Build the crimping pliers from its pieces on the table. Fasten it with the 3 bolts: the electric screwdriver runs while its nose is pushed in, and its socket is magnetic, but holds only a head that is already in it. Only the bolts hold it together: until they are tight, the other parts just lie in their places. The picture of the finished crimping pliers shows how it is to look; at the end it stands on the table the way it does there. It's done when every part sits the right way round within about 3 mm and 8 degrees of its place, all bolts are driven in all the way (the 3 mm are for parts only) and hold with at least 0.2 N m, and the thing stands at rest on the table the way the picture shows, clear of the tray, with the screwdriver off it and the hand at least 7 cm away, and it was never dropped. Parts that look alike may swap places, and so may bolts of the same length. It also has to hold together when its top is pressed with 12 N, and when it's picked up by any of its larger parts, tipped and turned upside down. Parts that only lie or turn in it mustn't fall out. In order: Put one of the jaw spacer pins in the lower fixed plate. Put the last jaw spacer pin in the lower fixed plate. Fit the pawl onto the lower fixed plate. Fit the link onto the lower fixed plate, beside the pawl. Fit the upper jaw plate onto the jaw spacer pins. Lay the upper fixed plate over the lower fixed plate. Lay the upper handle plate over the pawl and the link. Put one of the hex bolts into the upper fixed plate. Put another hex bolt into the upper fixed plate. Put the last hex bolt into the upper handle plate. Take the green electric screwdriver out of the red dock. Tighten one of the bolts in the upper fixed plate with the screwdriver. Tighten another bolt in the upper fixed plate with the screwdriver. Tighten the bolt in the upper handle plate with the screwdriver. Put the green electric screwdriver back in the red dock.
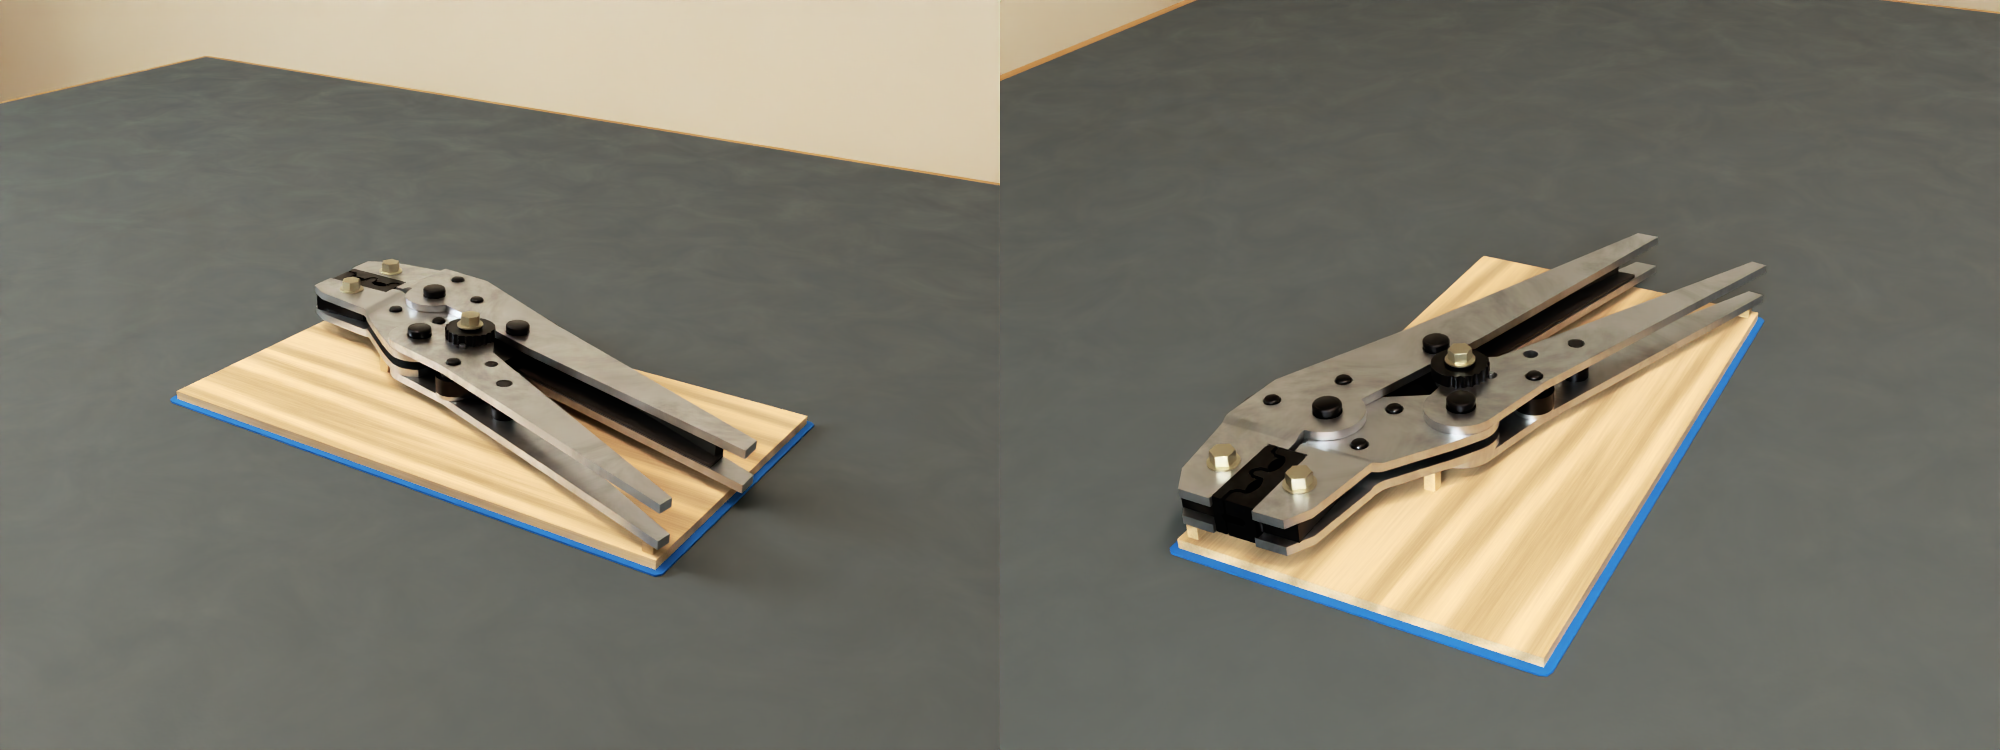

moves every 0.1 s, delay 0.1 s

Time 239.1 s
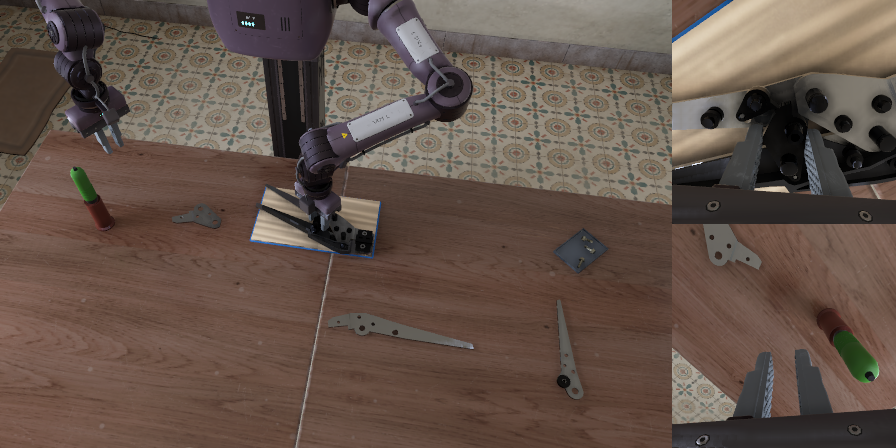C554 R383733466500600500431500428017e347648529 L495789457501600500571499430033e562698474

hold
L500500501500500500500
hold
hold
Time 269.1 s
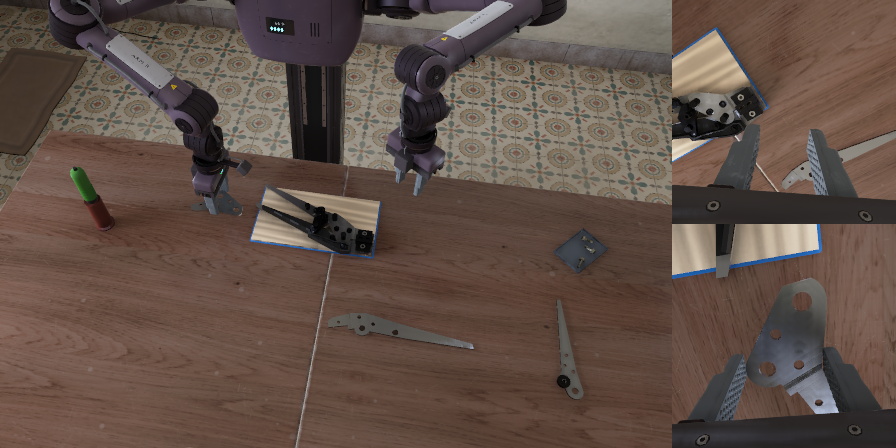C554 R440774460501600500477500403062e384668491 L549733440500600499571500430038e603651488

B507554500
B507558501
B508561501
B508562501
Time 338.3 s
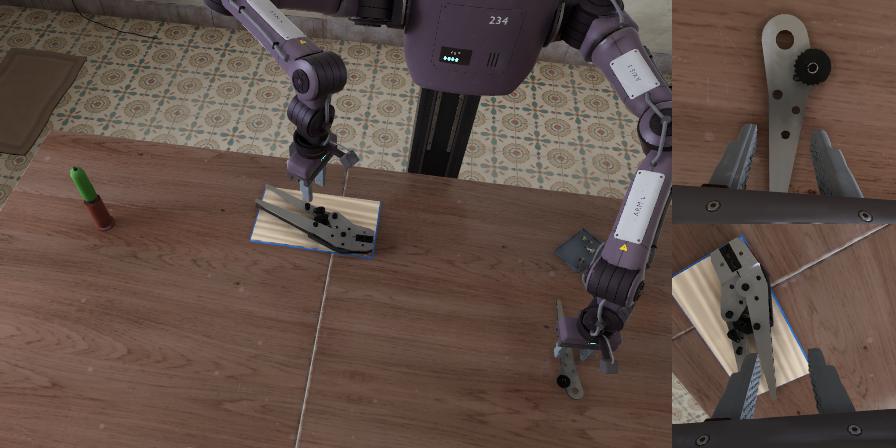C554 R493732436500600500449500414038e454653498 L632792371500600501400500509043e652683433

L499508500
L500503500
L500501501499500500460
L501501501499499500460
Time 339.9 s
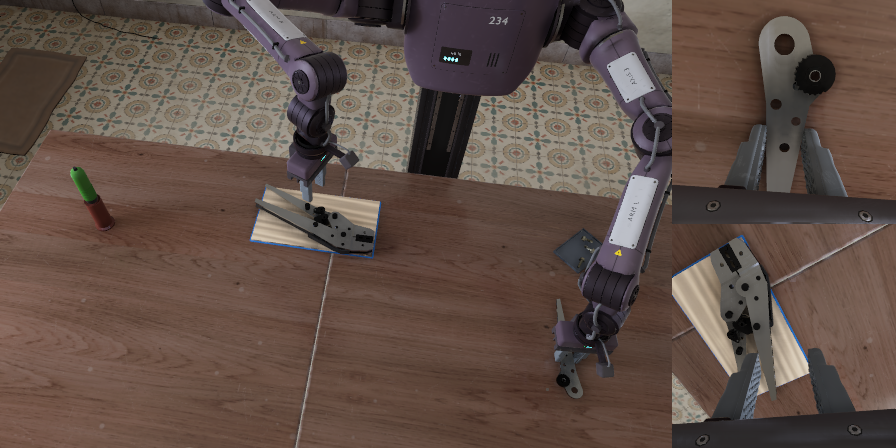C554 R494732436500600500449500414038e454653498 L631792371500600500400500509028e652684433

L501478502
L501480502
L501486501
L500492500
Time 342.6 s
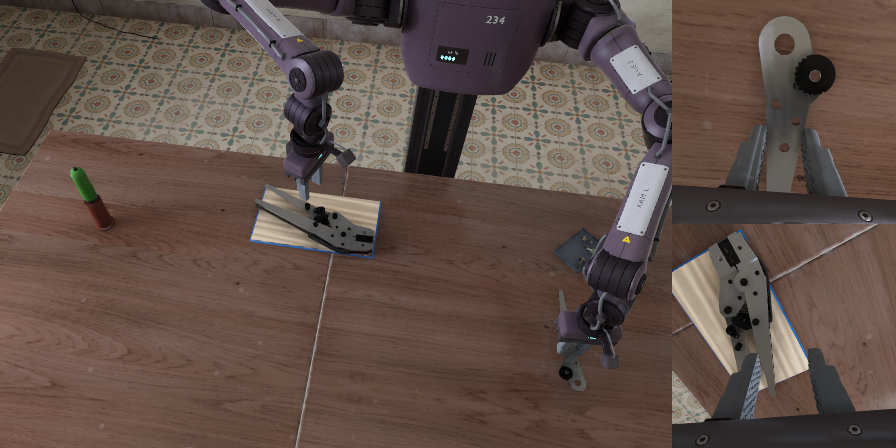C554 R489732438499600500449500414038e446653501 L626784373500600500400500509028e647678437

B488451499
B487446499
B487442499
B487442500
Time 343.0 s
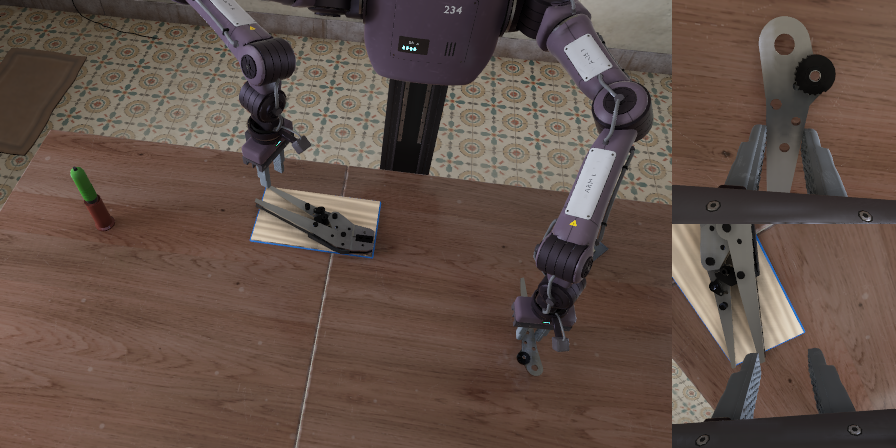C554 R465732448500600500448500414038e423653510 L603783381500600500400500509028e624678445

B486444500
B487447499
B489453499
B491461499
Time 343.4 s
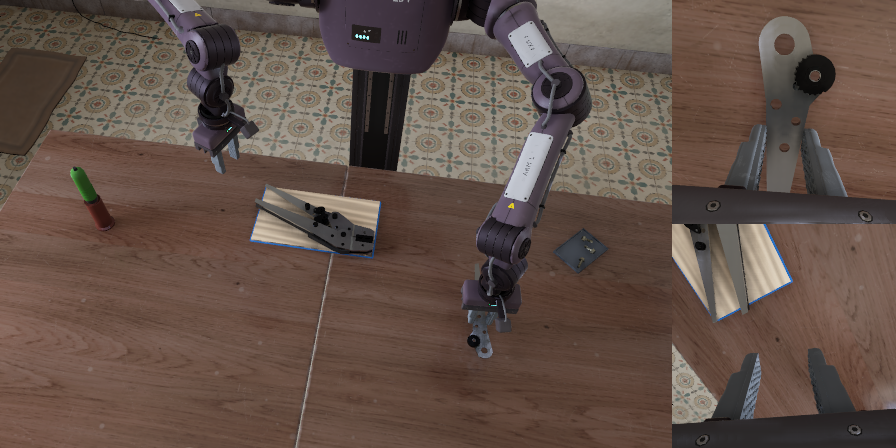C554 R441732457500600500448500414038e401653520 L579783391500600500400500509028e601678454

B493471499
B496482500
B498492500
hold
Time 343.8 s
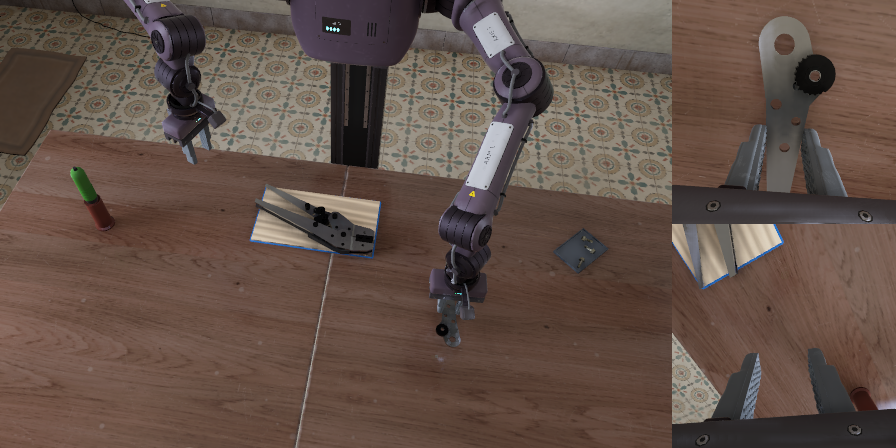C554 R430732461500600500448500415038e392653523 L567783395501600500400501510028e592679457

hold
hold
hold
hold
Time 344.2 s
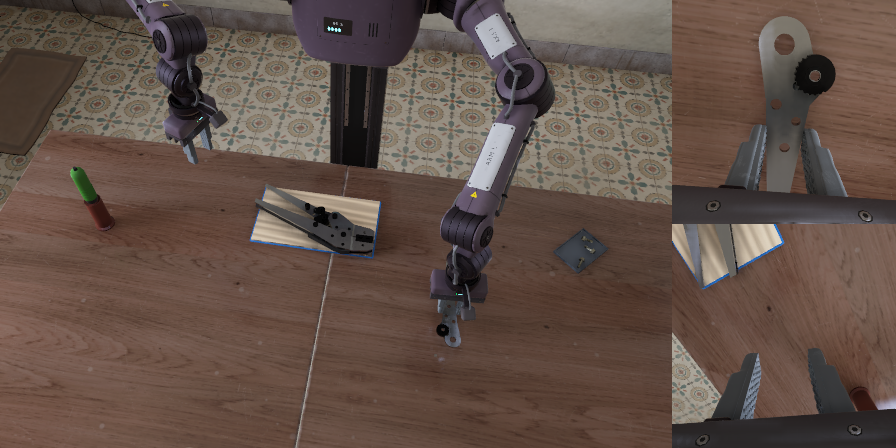C554 R431732461500600500448500415038e392653523 L568784395500600500400500509028e592678457

hold
hold
hold
hold
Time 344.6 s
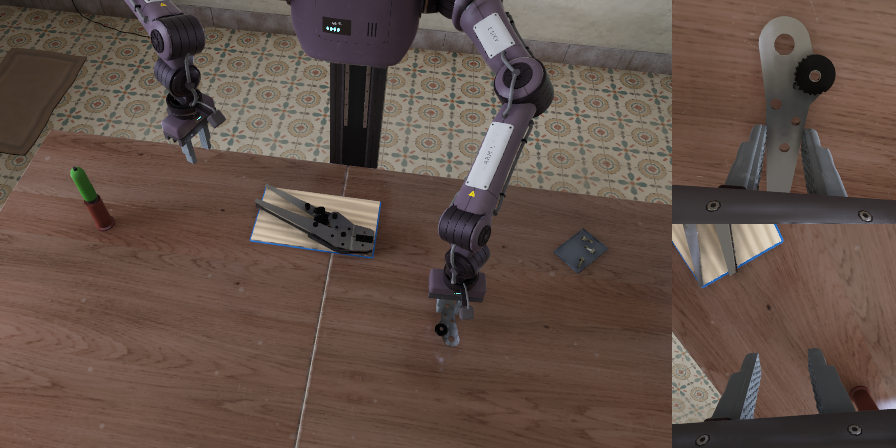C554 R431732461500600500448500415038e392653523 L568784395500600500400500510028e592678457

hold
hold
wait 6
L499497502
L497496504500499500500
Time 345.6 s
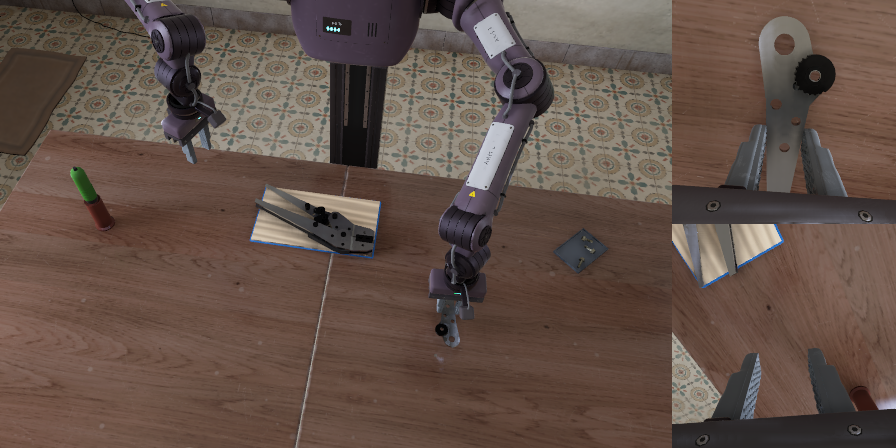C554 R431732461500600500448500415038e392653523 L568784395500600500400500510028e592678457

L494494507500497500500
L491490510500495500500
L488486514500494500500
L483484518500492500500
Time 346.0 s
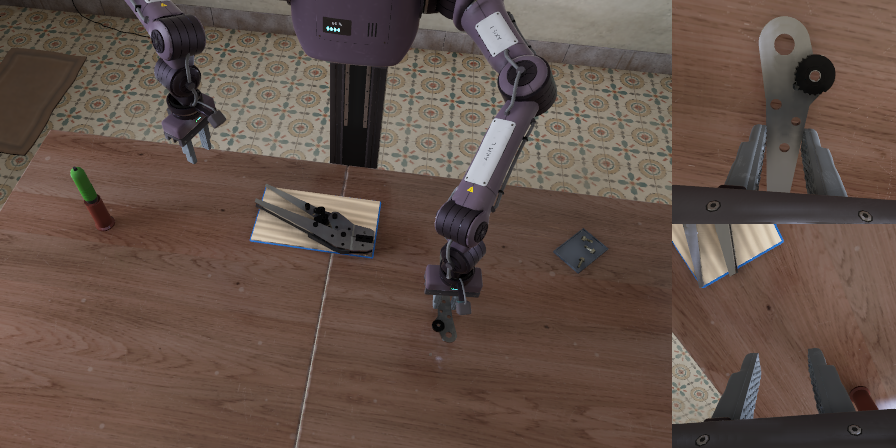C554 R431732461500600500448500415038e392653523 L564781398500600500400500504028e595676458

L477484522500490500500
L471482526500489500500
L467481530500487500500
L464482534500486500500
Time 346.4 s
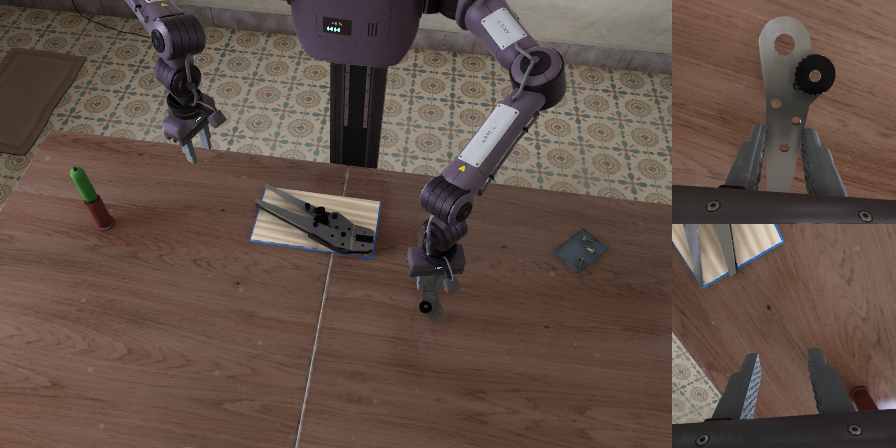C554 R431732461500600500448500415038e392653523 L553773408500600500401500488028e599673459

L463484537500485501500
L463486537500484501500e490493497
Re501499497 L464490537501484500500e483490494
L462494537501484500500e478491493
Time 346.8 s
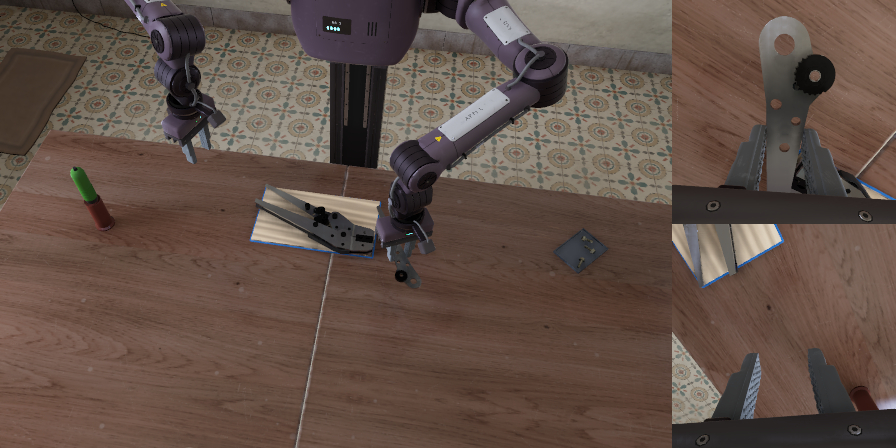C554 R431732461500600500448500415038e392652523 L536767424500600499406499465028e595670458

L463499537500484500500e476496493
Re501501498 L462500535500483501500
L463505537501483500500e471507494
Re502503498 L462505537500484500500e464499494
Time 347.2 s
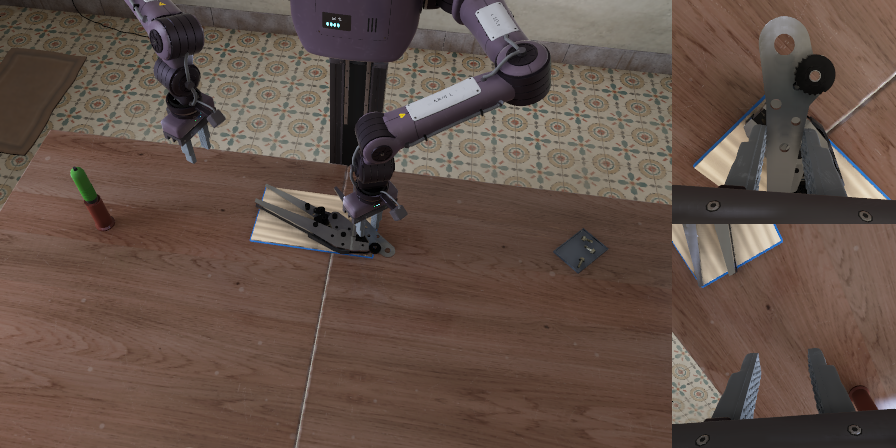C554 R431733462500600500448500415038e392654523 L520768440500600500419500442028e585671455

L463505534499485500500
L469510533500486500500e468510497
L474513529501487501500
L477513523500489501500
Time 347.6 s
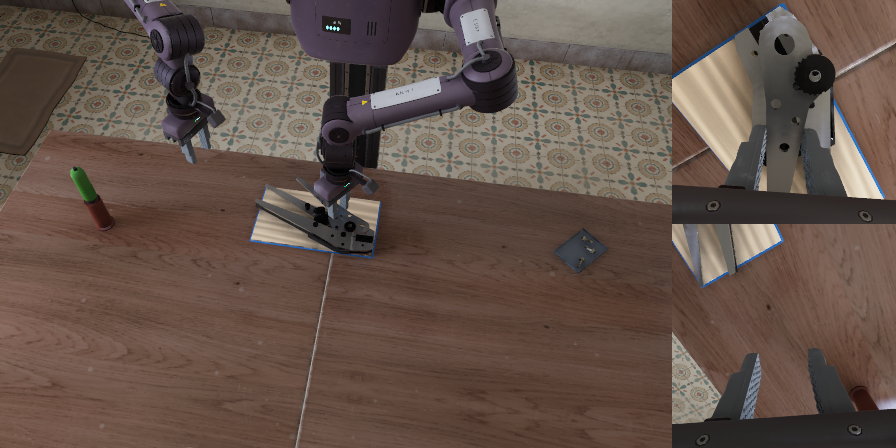C554 R430732462500600500448500415038e392652523 L504771455500600500434500425028e570674454

L481512519500492500500
L486509515500494500500
L491509510500495501500
L496508507
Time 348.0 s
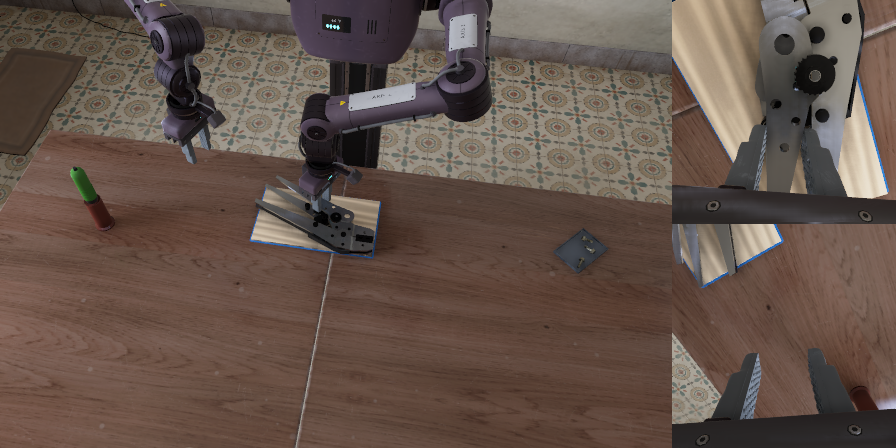C554 R430732461500600500448500415038e392652523 L496777462500600500443500418028e563679455

L499506504500499500500
L500504502
L501503501
hold
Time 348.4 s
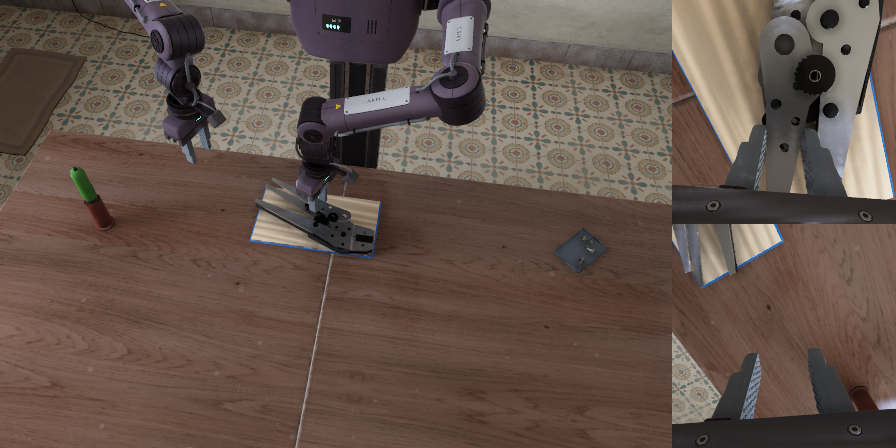C554 R431732461500600500448500415038e392652523 L495780464499600500445500417028e562681455

hold
hold
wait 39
L500499503
L497500505
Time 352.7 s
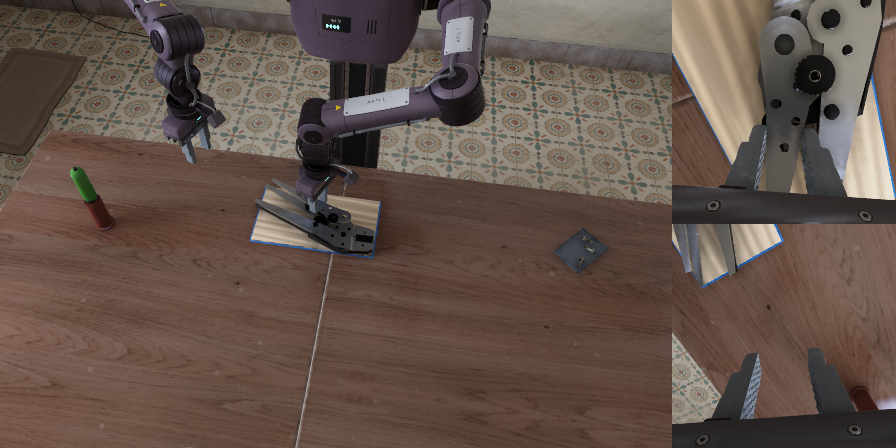C554 R431732461500600500448500415038e392652523 L495780464499600500445500417028e562681455

L494502506
L492502507
L492502508
L493502507
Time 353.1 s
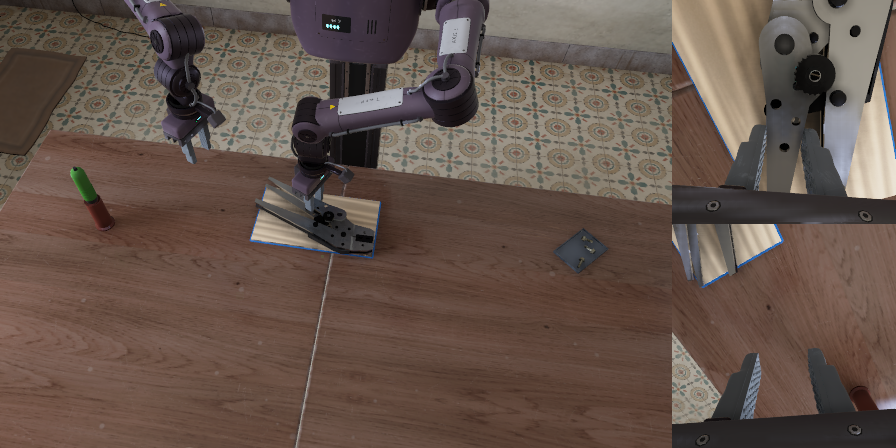C554 R430732461500600500448500415038e392652523 L491782467499600500445500417028e558683456

L495501506
L497500504
hold
hold
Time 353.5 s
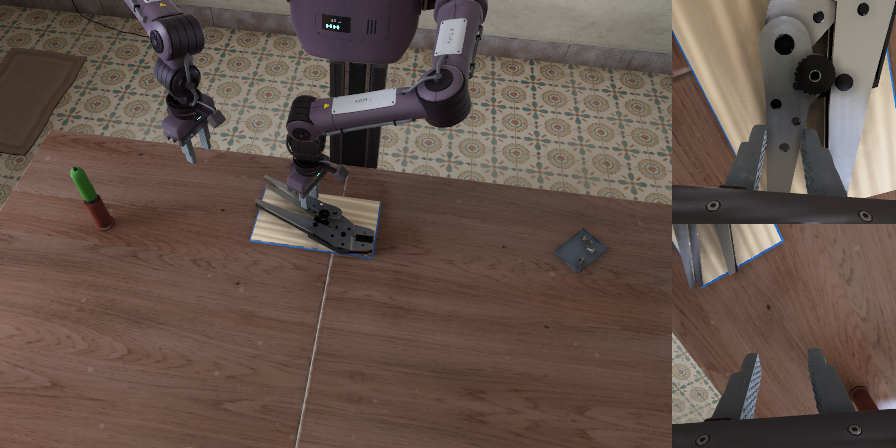C554 R431732461500600500448500415038e392652523 L489782468499600500445500417028e556684457

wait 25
L500500501
L500501501
L501502501
L501501501
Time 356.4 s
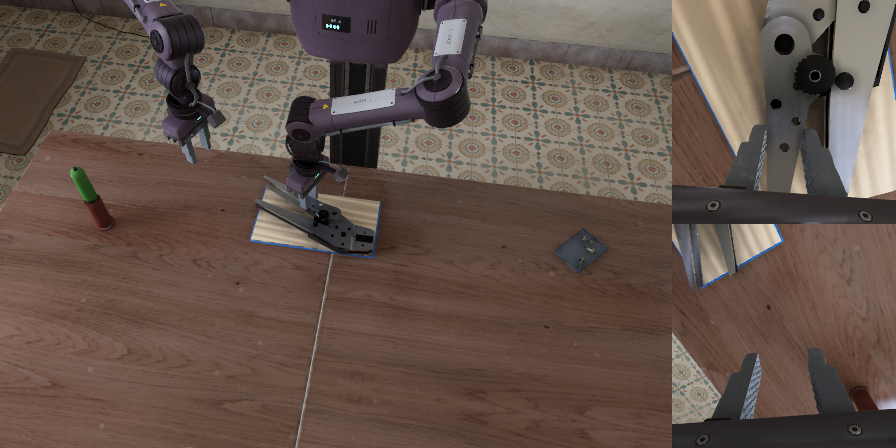C554 R430732461500600500448500415038e392652523 L489783468499600500445500417028e556684457

L501501501
hold
L501500501
L501501501
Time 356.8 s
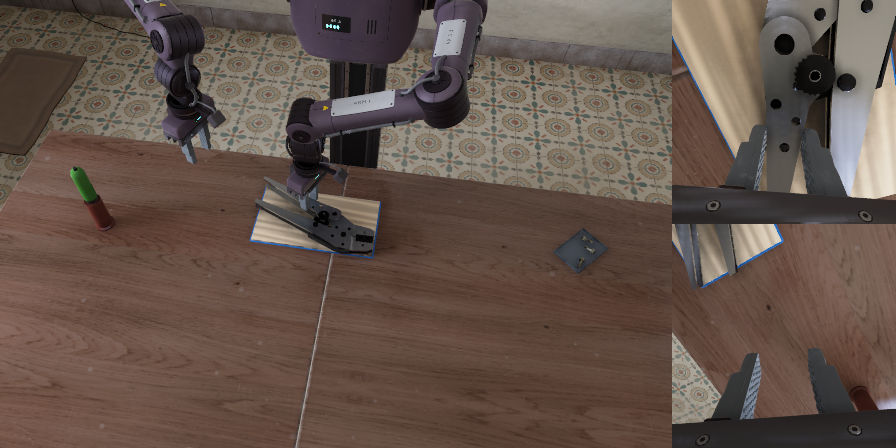C554 R431732461500600500448500415038e392652523 L489784468499600500445500417028e555685457

L501501501
L501501501
L501501501
L501501501
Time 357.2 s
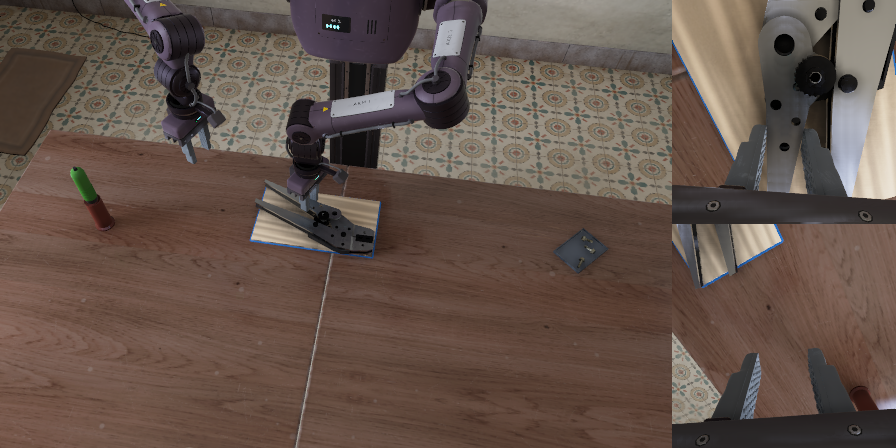C554 R431732461500600500448500415038e392652523 L489785468499600500445500417028e555685457

hold
L501499501
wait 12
L501499501500500500514
L501499501500500500505
hold
L501497501
L502495501
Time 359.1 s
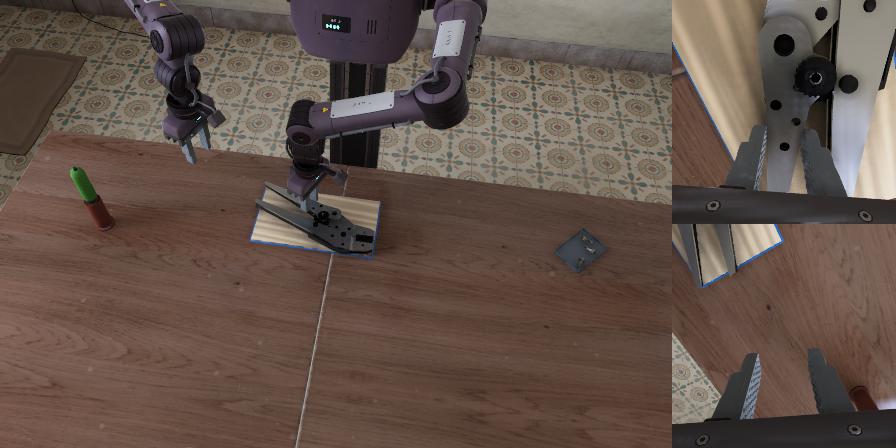C554 R431732461500600500448500415038e392652523 L489785468500600500445500417033e555685457

L502490501
L501484501
L501481500
L501480501e500484498
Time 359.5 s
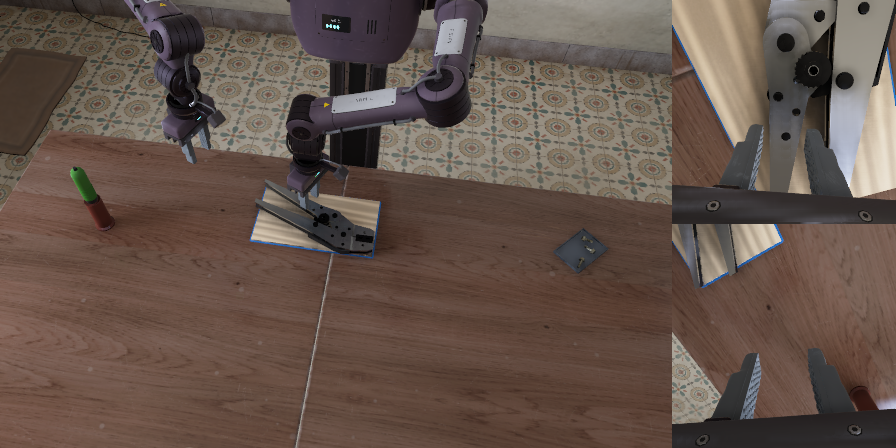C554 R431732461500600500448500415038e392652523 L489780468499600500445499417033e557682456

L500482501e497481499
L500487502
L501493501e498492500
hold
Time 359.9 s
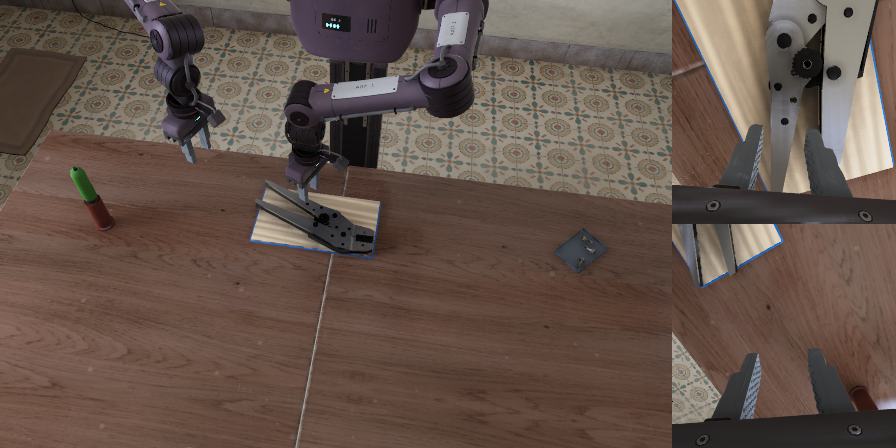C554 R430732462500600500448500415038e392652523 L489773469499600500445500417033e556676456

L501499501
hold
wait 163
L502499500500500500507
L507498497
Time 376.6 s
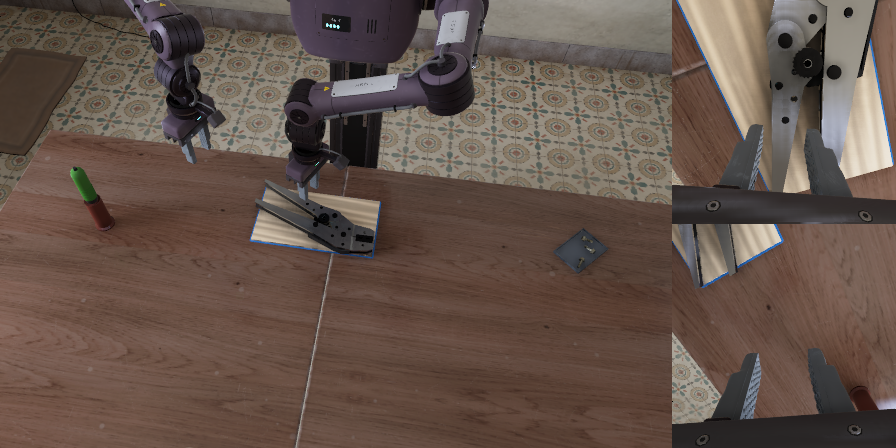C554 R431732462500600500448500415038e392652523 L489773469500600500445500417033e556676456

L514497493500500501500
L525496487500500502500
L534495480500500502500
L541493477500501502500
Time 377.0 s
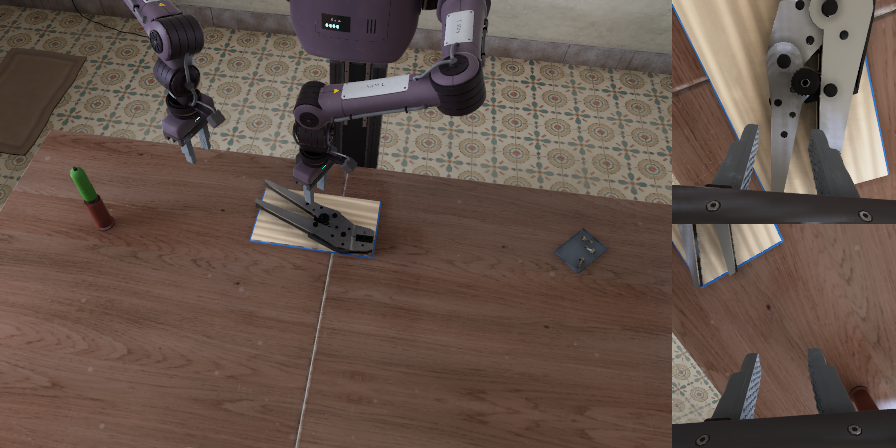C554 R430732462500600500448500415038e392652523 L497772464498600500445499417040e568674454

L545493476500501502500
L547494476500500502500e549489506
Re501501498 L547493475501500502500
L547491472501501502500
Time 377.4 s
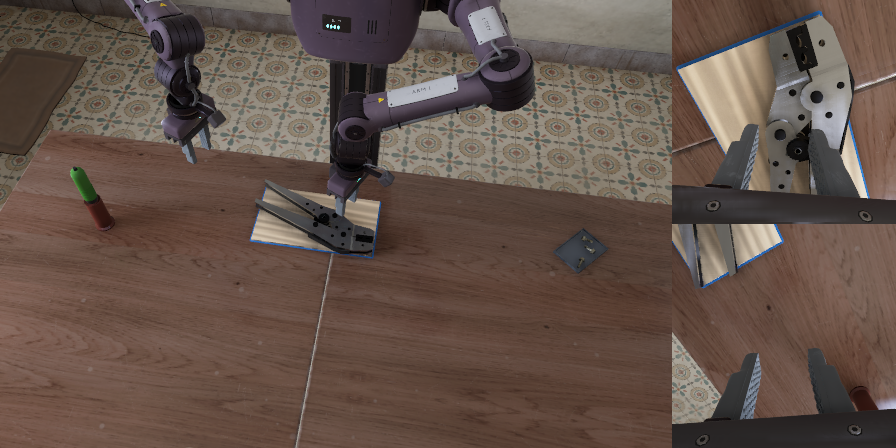C554 R431733462500600500448500415038e392653523 L517769452495600500444497417040e590669457

L547492469500501503500
L548495473500501503500
L546493476
L548496482500500502500
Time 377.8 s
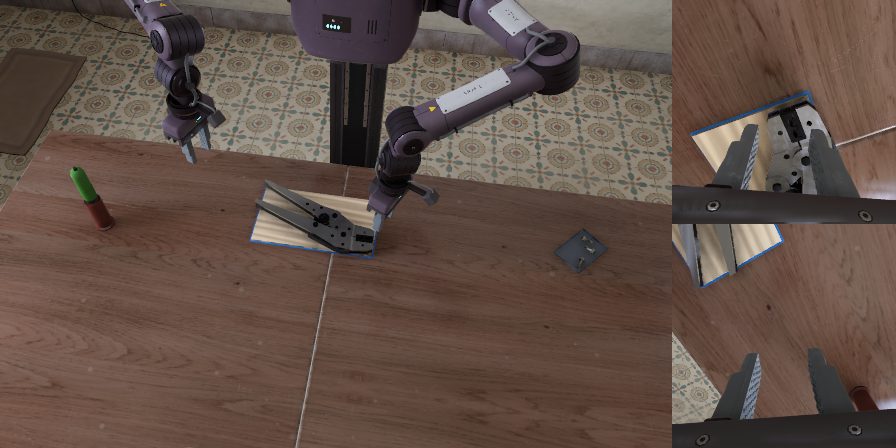C554 R431732461500600500448500415038e392652523 L537766439491600501443495418040e609666464

L550498486500500503500
L552499490500501503500
L552499492500501502500
L551499492500500502500e522499522
